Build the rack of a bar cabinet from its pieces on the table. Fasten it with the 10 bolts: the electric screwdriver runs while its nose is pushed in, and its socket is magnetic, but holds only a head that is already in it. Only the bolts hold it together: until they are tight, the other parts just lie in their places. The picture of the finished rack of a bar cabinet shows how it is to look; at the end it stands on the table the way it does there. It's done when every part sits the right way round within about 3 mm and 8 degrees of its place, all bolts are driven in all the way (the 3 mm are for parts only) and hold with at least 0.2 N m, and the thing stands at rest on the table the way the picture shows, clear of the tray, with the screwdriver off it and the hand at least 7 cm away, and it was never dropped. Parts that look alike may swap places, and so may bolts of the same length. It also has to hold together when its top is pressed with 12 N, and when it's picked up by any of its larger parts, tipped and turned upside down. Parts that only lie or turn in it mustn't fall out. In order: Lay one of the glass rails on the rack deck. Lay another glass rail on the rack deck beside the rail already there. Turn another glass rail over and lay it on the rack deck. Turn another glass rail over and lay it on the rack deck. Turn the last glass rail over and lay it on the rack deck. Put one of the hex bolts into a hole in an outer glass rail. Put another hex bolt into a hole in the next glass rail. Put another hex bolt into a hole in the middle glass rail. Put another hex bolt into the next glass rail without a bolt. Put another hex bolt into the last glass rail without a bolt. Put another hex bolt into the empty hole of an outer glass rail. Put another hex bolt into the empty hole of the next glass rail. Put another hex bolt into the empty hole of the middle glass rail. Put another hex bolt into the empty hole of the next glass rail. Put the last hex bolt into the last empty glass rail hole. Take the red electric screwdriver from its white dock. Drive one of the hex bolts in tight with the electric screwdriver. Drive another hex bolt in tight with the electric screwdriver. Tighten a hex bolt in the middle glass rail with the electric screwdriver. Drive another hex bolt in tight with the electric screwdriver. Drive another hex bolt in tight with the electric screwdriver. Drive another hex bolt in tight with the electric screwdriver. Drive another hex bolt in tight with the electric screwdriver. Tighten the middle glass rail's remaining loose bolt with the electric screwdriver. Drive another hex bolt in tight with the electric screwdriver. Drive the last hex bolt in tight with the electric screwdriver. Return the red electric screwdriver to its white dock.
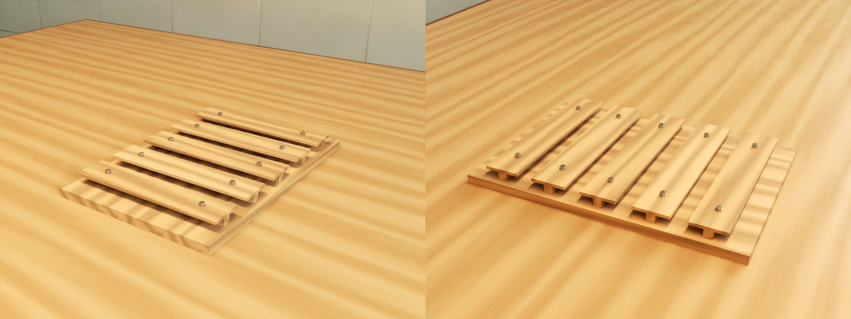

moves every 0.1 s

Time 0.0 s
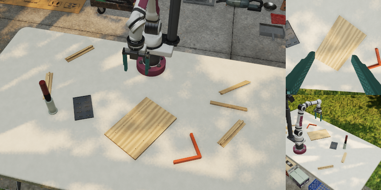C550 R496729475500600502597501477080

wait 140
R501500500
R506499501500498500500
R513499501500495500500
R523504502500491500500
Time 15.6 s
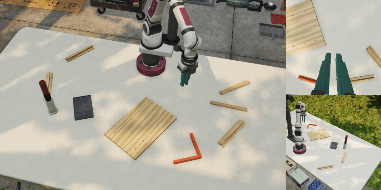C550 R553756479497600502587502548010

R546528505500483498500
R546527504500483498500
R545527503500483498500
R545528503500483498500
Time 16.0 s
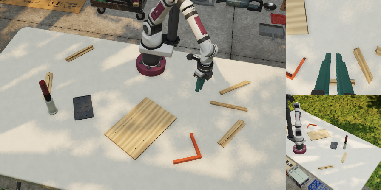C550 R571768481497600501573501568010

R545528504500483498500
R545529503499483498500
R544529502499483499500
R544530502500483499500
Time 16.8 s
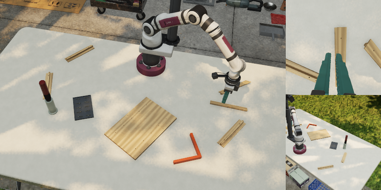C550 R607792483497600500535501594010

R523518502500491499500
R515515502500495499500
R509512501499497499500
hold
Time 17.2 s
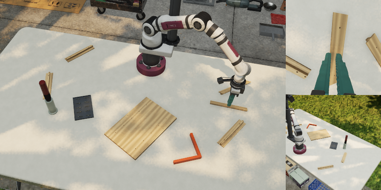C550 R614798484497600500526501597010

R501502499
hold
hold
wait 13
R500501500
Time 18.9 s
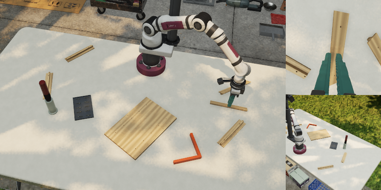C550 R614799484498600499526501597010

R500504501
R501507501
R501508501500501499500
R500507500
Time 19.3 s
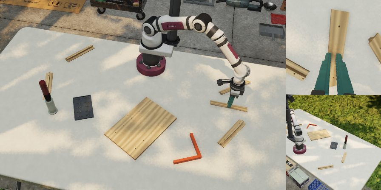C550 R614802484498600499526501596010

R500506500
R501505500
hold
R500501500500499500540
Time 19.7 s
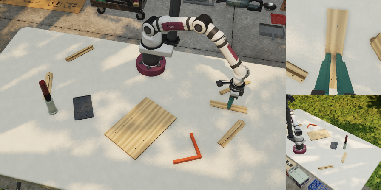C550 R614803484498600499526501596010

R500500500500499500540
R500500500500500500540
R500500500500500500540
R500500500500500500540
R500500500500500500540
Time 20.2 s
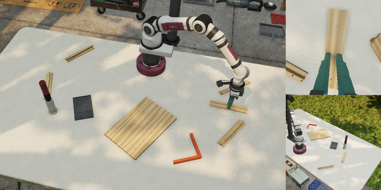C550 R614803484498600499526501597020

R500500500500500500534
hold
hold
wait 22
R500501500
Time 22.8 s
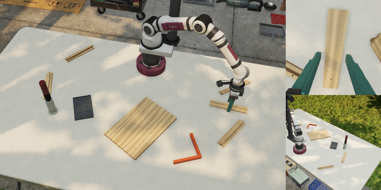C550 R614803484498600499526501597054

R500504500
R500506500
R500506500
R500504500
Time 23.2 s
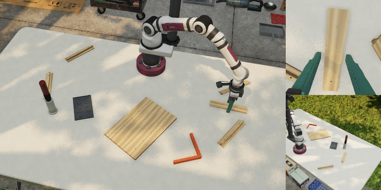C550 R614805484498600499526501597054

hold
hold
R499500500500500500460
R499500500500500500460
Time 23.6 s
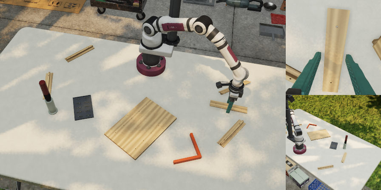C550 R614806484498600499526501597052

R500500500500500500460
R500500500500500500460
R500500500500500500490
R500500500500500500490
R500500500500500500490
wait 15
R500499500
R499494500
